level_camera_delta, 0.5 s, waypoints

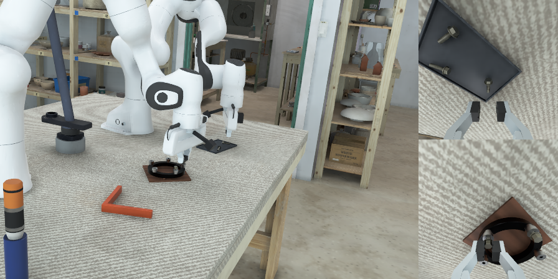R -41 474 1338, 0 100 1, -48 0 -88, 10. L 118 473 1684, 0 100 0, -5 0 100, 22. Camera 528, 3 29 96, 100 -9 0

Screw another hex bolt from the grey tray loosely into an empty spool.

R500502500500535500515 L500500500
